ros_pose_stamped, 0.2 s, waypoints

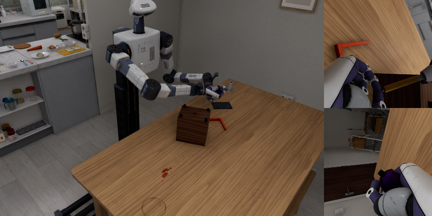R 606 241 306, 30 90 32, 81 -6 -58, 0, tips 35 66 102, 20 37 68, 6 36 68, -9 31 65, -21 31 64. L 483 244 164, 19 -98 -5, -78 -18 61, 0, tips 18 -40 106, 19 -53 107, 7 -45 63, -10 -43 56, -22 -42 51. Base. Camera 1315 -1131 1065, -58 62 -53, 73 69 2
right_pose: {position: {x: 0.6059, y: 0.2411, z: 0.3061}, orientation: {x: -0.559, y: -0.169, z: -0.467, w: 0.664}}
right_gripper: {position: 0.0000}
right_thumb: {thumb_x: 0.0352, thumb_y: 0.0655, thumb_z: 0.1015}
right_index: {index_x: 0.0201, index_y: 0.0375, index_z: 0.0684}
right_middle: {middle_x: 0.0055, middle_y: 0.0359, middle_z: 0.0684}
right_ring: {ring_x: -0.0092, ring_y: 0.0313, ring_z: 0.0650}
right_little: {little_x: -0.0209, little_y: 0.0307, little_z: 0.0640}
left_pose: {position: {x: 0.4829, y: 0.2444, z: 0.1642}, orientation: {x: 0.678, y: -0.260, z: 0.362, w: 0.585}}
left_gripper: {position: 0.0000}
left_thumb: {thumb_x: 0.0184, thumb_y: -0.0402, thumb_z: 0.1060}
left_index: {index_x: 0.0194, index_y: -0.0527, index_z: 0.1074}
left_middle: {middle_x: 0.0067, middle_y: -0.0448, middle_z: 0.0629}
left_ring: {ring_x: -0.0104, ring_y: -0.0433, ring_z: 0.0560}
left_little: {little_x: -0.0221, little_y: -0.0421, little_z: 0.0509}
base: {forward: 0.0000, left: 0.0000, turn_left: 0.000}

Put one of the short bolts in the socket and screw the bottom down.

right_pose: {position: {x: 0.6057, y: 0.2413, z: 0.3066}, orientation: {x: -0.561, y: -0.168, z: -0.465, w: 0.664}}
right_thumb: {thumb_x: 0.0340, thumb_y: 0.0714, thumb_z: 0.0979}
right_index: {index_x: 0.0213, index_y: 0.0464, index_z: 0.0564}
right_middle: {middle_x: 0.0047, middle_y: 0.0449, middle_z: 0.0574}
right_ring: {ring_x: -0.0106, ring_y: 0.0433, ring_z: 0.0509}
right_little: {little_x: -0.0215, little_y: 0.0383, little_z: 0.0447}
left_pose: {position: {x: 0.4841, y: 0.2437, z: 0.1643}, orientation: {x: 0.677, y: -0.260, z: 0.362, w: 0.585}}
left_thumb: {thumb_x: 0.0190, thumb_y: -0.0438, thumb_z: 0.1045}
left_index: {index_x: 0.0201, index_y: -0.0489, index_z: 0.1052}
left_middle: {middle_x: 0.0067, middle_y: -0.0448, middle_z: 0.0628}
left_ring: {ring_x: -0.0105, ring_y: -0.0435, ring_z: 0.0557}
left_little: {little_x: -0.0217, little_y: -0.0421, little_z: 0.0509}
base: {forward: 0.0000, left: 0.0002, turn_left: 0.000}
